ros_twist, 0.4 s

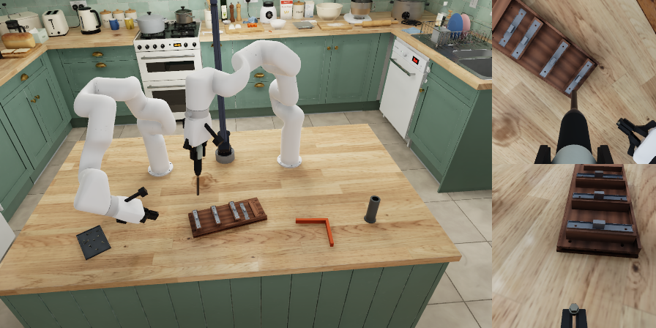R 482 -292 94, -27 74 -62, 94 33 -1, 2. L 440 -83 349, 4 -11 -99, 77 -63 10, 34. Camera 1444 44 1028, -80 4 -60, 7 100 -3

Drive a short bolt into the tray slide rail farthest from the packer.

right_twist: {linear: {x: 0.000, y: 0.000, z: 0.000}, angular: {x: 0.00, y: 0.00, z: 0.00}}
right_gripper: {position: 0.001}
left_twist: {linear: {x: 0.023, y: -0.230, z: -0.009}, angular: {x: -0.05, y: -0.07, z: -0.39}}
left_gripper: {position: 0.000}
